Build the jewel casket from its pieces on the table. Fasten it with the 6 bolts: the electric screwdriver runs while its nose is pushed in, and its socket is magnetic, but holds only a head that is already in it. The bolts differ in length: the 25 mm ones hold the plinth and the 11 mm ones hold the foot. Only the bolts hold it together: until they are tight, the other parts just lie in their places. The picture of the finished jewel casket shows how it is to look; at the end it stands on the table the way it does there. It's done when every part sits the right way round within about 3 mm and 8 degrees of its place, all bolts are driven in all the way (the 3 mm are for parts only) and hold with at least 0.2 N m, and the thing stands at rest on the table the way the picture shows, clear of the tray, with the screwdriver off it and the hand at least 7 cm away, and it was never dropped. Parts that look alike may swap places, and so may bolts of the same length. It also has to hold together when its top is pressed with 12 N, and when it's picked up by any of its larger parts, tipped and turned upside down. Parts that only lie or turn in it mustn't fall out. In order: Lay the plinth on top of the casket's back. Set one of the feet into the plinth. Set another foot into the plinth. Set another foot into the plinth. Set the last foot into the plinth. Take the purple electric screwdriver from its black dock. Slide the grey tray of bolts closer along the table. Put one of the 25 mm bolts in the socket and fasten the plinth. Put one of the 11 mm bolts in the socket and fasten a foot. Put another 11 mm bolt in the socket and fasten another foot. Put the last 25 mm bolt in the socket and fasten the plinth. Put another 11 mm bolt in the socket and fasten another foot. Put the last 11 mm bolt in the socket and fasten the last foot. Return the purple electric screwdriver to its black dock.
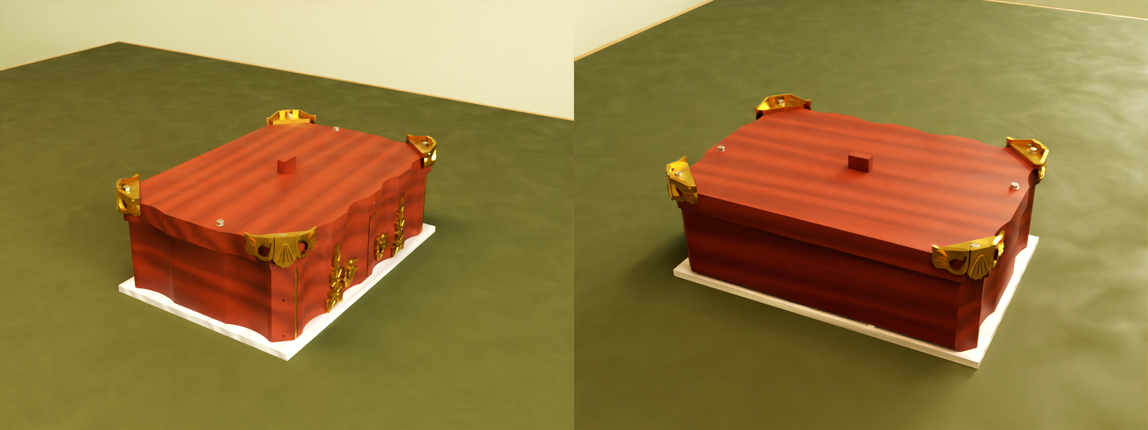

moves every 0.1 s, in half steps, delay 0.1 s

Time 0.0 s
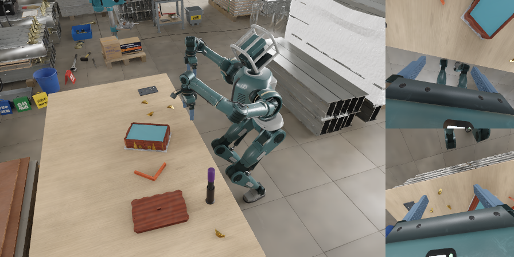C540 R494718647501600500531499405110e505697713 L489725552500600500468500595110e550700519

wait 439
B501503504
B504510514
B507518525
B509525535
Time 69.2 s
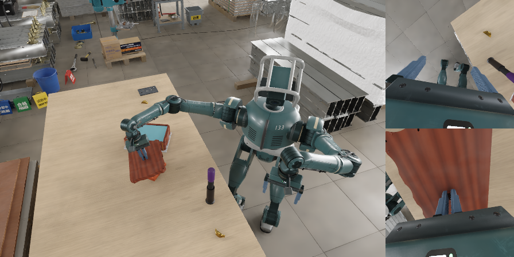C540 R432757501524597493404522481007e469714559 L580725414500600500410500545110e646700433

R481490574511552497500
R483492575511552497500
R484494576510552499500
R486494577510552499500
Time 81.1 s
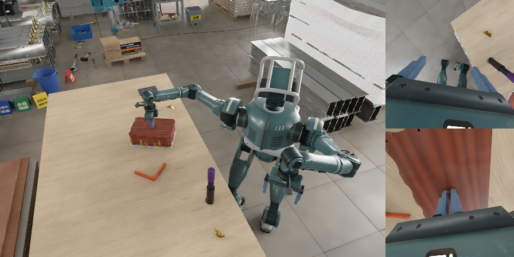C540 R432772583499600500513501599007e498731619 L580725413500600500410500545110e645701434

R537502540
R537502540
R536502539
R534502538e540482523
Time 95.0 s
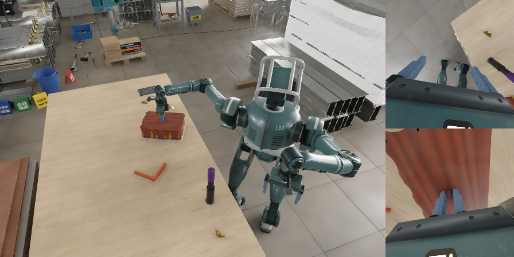C540 R447772598499600500513500599021e515727629 L580725413500600500410500545110e646701433

hold
hold
R501498503
R499484502
R499466502
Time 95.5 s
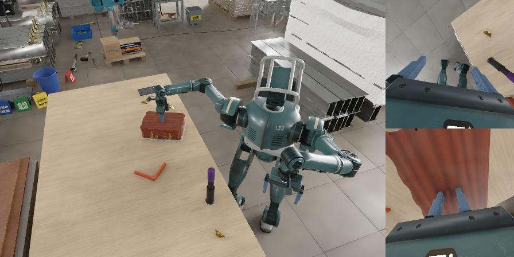C540 R447772598499600500514500599030e515727629 L580725414500600500410500545110e646701433

R500456500
R500456500e498472496
R500462500e499466497
R500470500
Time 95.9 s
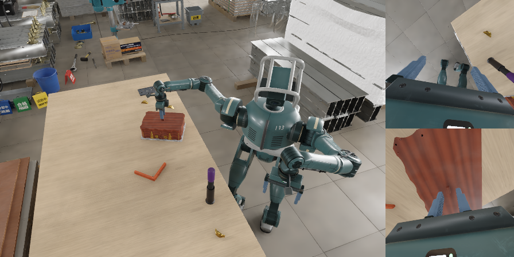C540 R447764599499600500514500599030e515724628 L580725414500600500410500545110e645701434

hold
hold
hold
hold
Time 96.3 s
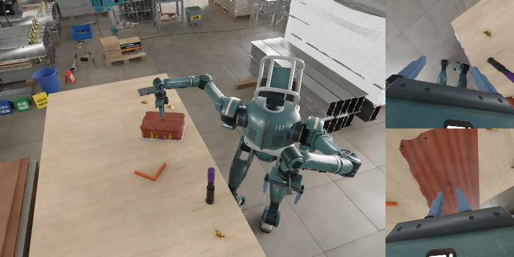C540 R447760599499600500514500599030e515721628 L580725414500600500410500545110e646701433

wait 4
B498498499
B494493497
R499500502 B489487494
B483481491
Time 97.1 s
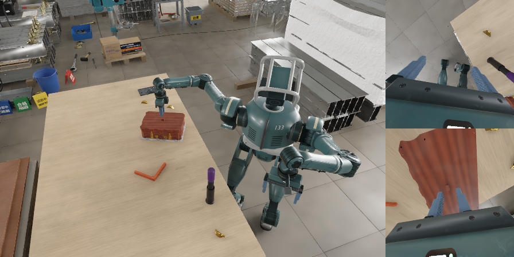C540 R447760599499600500514500599030e514721630 L579725414500600500411500545110e645701435

B478475488
B474470486
B471467484
B469466483
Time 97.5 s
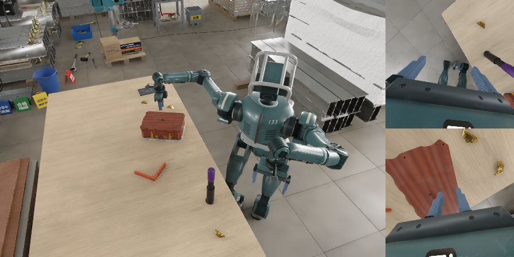C540 R444760618499600500517500598030e512721645 L570725428500600500412500548110e636701445

B469465483
B470466484
B472469485
B475472487
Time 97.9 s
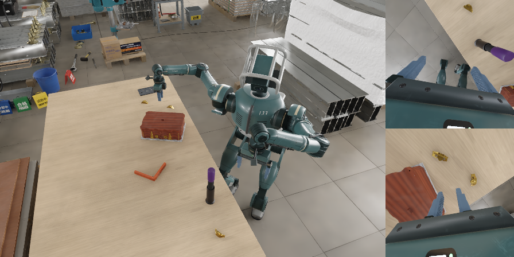C540 R440760644499600500522500597030e510721668 L557725448500600500415500552110e624701462

B478476488
B484482491
B490488494
B495494498
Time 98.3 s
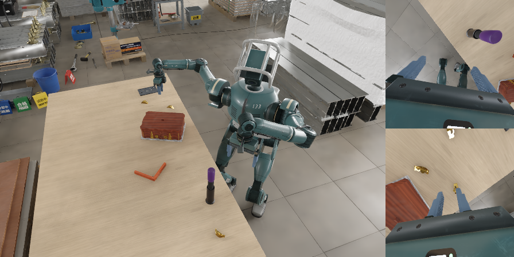C540 R439761663499600500526500597030e510721684 L548724463500600499417500555110e616701475

B497496498
B495493497
B491487494
B487480492
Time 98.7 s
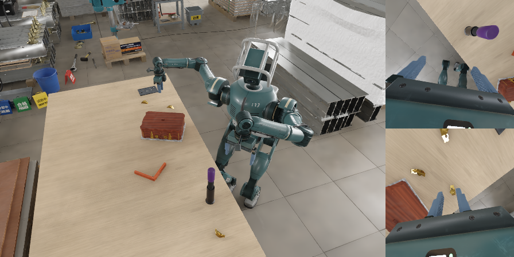C540 R439760667499600500526500596030e509721688 L547725466500600500417500556110e614701478

B483475489
B480470487
B478467486
B476465485
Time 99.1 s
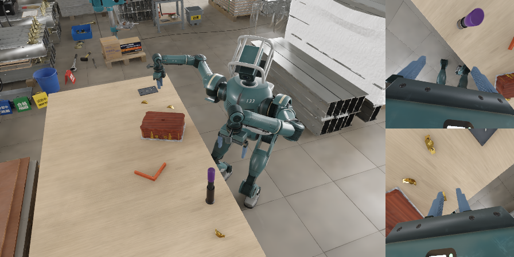C540 R437760683499600500529500596030e508721701 L538725479500600500419500558110e606701488

B475465484
B476465485
B477466485
B478468486
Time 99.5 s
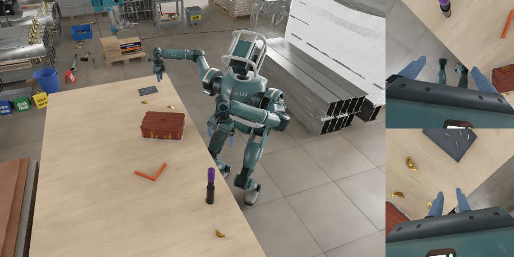C540 R434760706499600500534500594030e507721721 L527725498500600500421500562110e595701504

B481472488
B484476490
B487481492
B491487494
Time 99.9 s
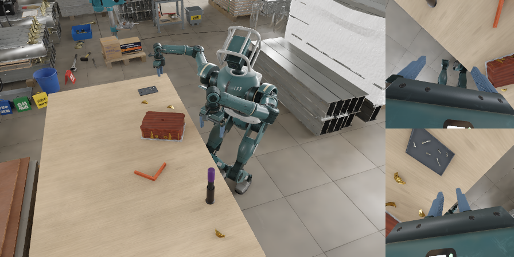C540 R433760726499600500537500593030e506721738 L518725514500600500424500565110e586701517

B496494497
hold
hold
hold
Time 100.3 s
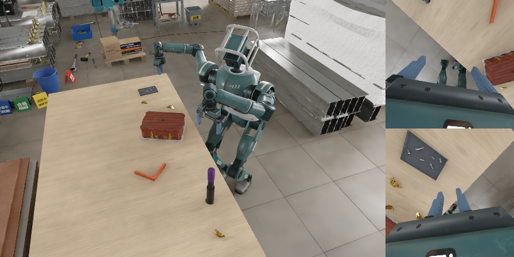C540 R433760731499600500538500592030e506721743 L515725519500600500425500566110e584701521

hold
hold
hold
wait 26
R497498494500496500537
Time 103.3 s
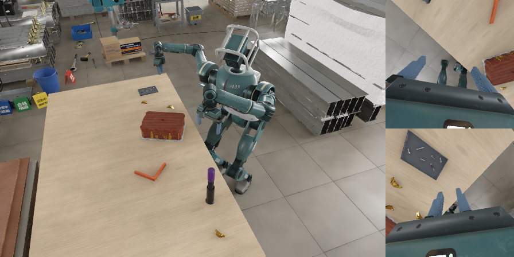C540 R433760731499600500538500592030e506721743 L515725519500600500424500566110e584701521

R489494482500484500500
R480492466500468500500e479478493
R473494450500452500500
R468496438500442500500
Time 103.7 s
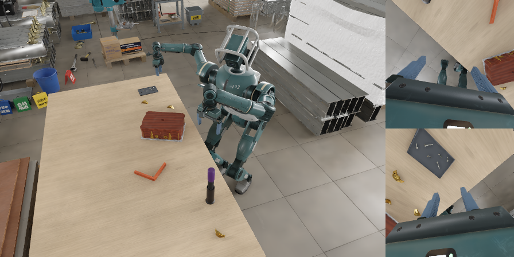C540 R430759726499600500523500597055e503719742 L515725519500600500424500566110e584701521

R464502434500436500500
R464508434500434500500
R464514434500434500500
R463518435499434502500
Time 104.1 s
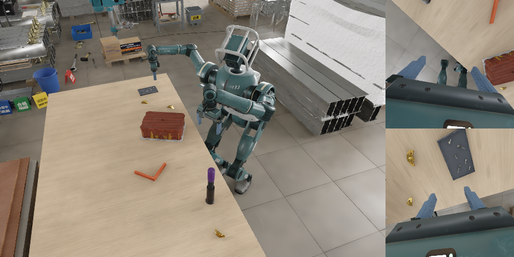C540 R423760712499600500476500597067e493718739 L515725519500600500424500566110e584701522

R462524437499434502500
R462530437500434500500
R463538435500434500500
R464546434498432499500
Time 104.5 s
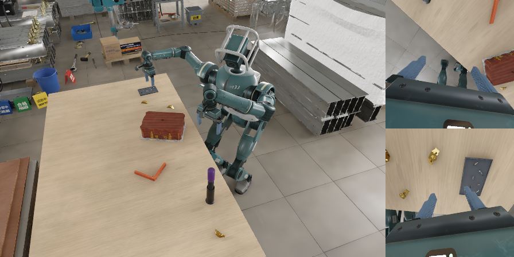C540 R415766699499600500433500574067e482720735 L515725519500600500424500566110e584701521

R464556438498436499500
R466562442499442502500
R471564449499452502500
R479556460499464502500
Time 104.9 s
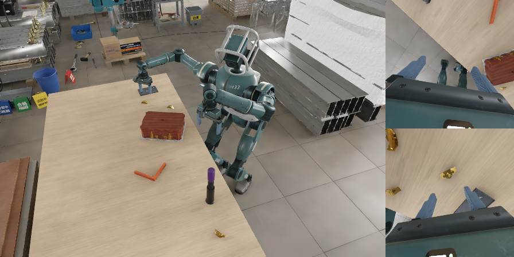C540 R407778686499600499407500537067e471722728 L515725519500600500424500566110e584701521

R485544473500474500500
R491530483500484500500
R495516493
hold
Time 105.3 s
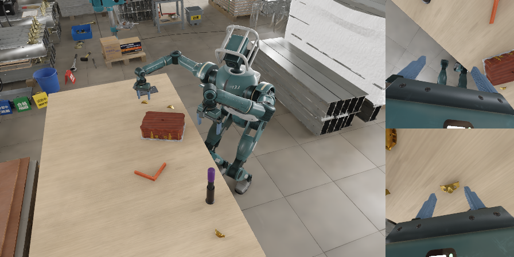C540 R404786680500600499402500521067e466724724 L515725519500600500424500566110e584701521

hold
hold
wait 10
R501506498
R500516496499498502500
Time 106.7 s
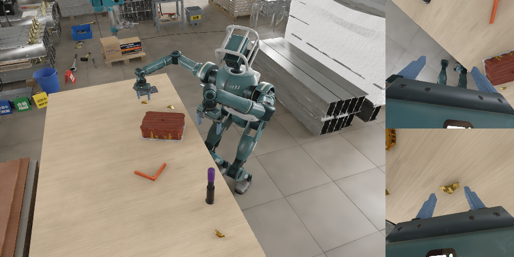C540 R404786680500600498402500521067e466724724 L515725519500600500424500566110e584701521

R498526492
R497530494
R498528495
R499524497
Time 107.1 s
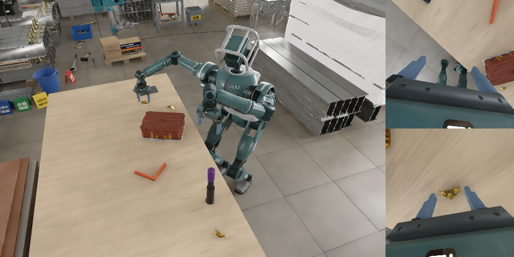C540 R404792679499600498402500520067e465725723 L515725519500600500424500566110e584701521

R500518500500498500500
R500512500
R500508500
R500508500
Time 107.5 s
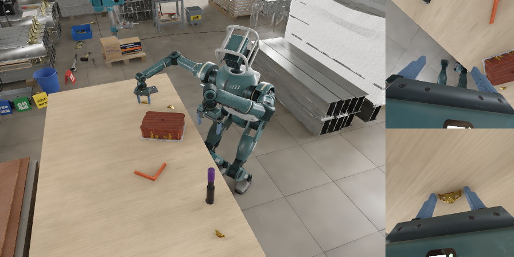C540 R404795679499600498402500519067e464725722 L516725519500600500424500566110e584701521

R500510500
hold
R500510500502500501460
R500510500502500501460
R500510500499500502460
R497510501499500502460
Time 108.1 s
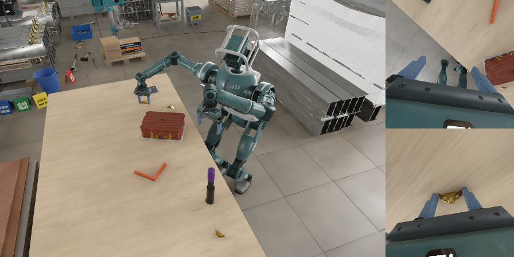C540 R404795679499600499402500519055e464725722 L516725518500600500424500566110e584701521

R497510501499500502490
R497510501500500500490
R497510501500500500490
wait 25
R497508501
R497494501
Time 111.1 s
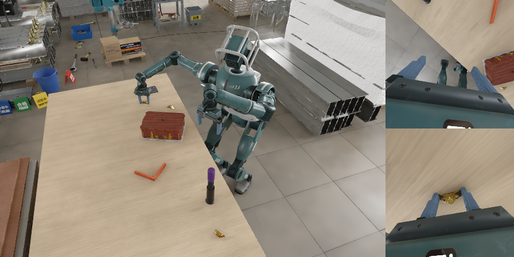C540 R404795679499600499402500520053e464725722 L516725519500600500424500566110e584701521

R496474500499500502500
R501444487492496502500
R506424469480490503500
R509424448464480503500e518502517
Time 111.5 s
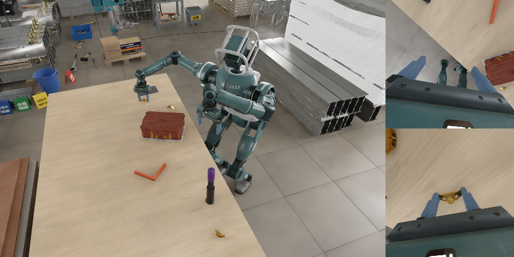C540 R404787677498600494402499517053e465724723 L515725519500600500424500566110e584701522

R512432431452474503500
R517444422443470502500
R520452420443470500500
R520462424443470495500
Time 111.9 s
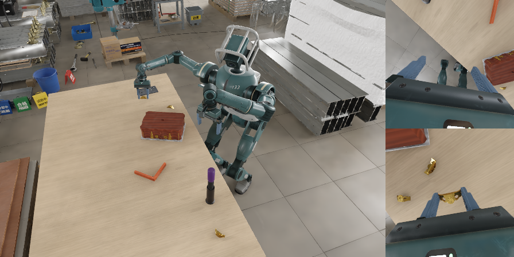C540 R407774662500592460400500498053e468725726 L515725519500600500424500566110e584701522

R520466424442468492500
R521472427444470489500
R524474426443470486500
R523476428445470483500
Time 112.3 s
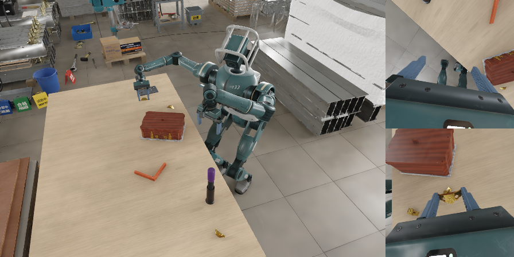C540 R411767647518568429403500476053e467727725 L515725519500600500424500566110e584701522

R523478430446468481500
R524482433448468478500
R523484435450470474500
R519488442457474475500e452514431
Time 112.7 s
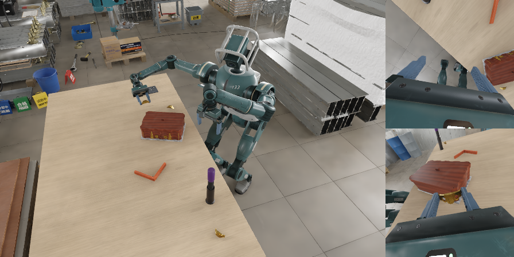C540 R416762632543532416411501454053e458729716 L515725519500600500424500566110e584701521

R517494450463478477500
R513500461471482481500
R510504471480486486500
R505502482489492491500
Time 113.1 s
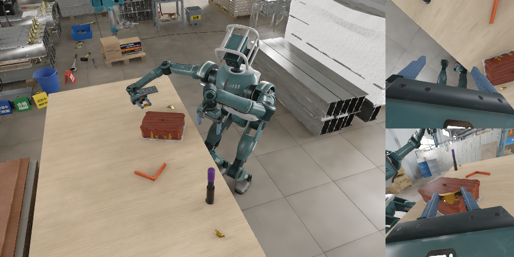C540 R419762622559504420419500441053e449733702 L515725519500600500424500566110e584700521

hold
R501500498
hold
hold
hold
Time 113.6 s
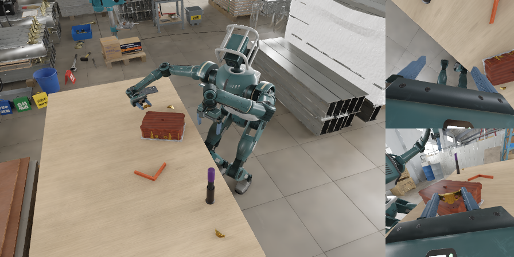C540 R420762621561499421421500439053e447735698 L515725519500600500424500566110e584700521

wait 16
R500502500
R500508500
R500512500
R500512500
R500510500
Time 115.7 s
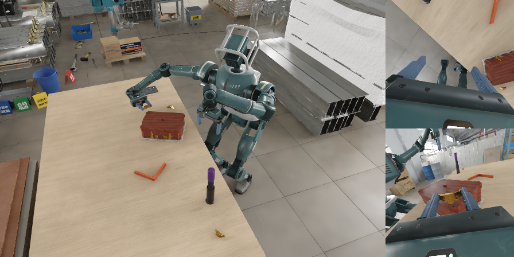C540 R420763621561500421421500439053e447736698 L515725519500600500424500566110e584700521

R500510500
R501512498
R501512498e496498491
R500512500
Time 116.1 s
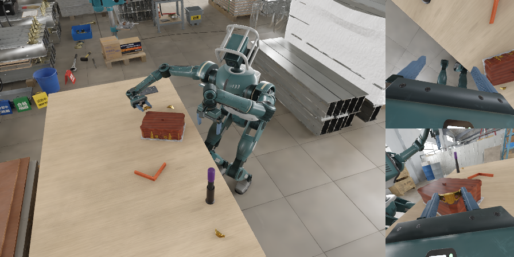C540 R420766620561500421421500439053e447737697 L515725519500600500424500566110e584700521

R500510500
R500514500
R498512499
R501510498
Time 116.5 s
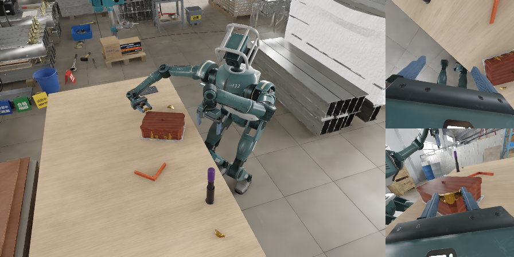C540 R420768620561500421421500439053e447737696 L515725519500600500424500566110e584700521

R502510497
R502512497
R501512498
R500512500
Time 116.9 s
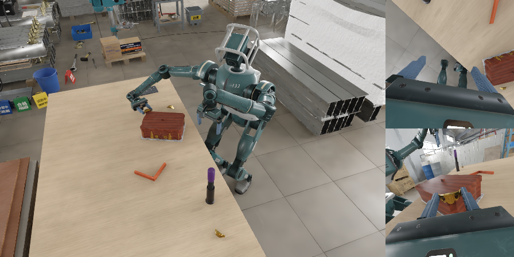C540 R420771620561500421421501439053e446738695 L515725519500600500424500566110e584700521

R500510500
R500500500
hold
hold
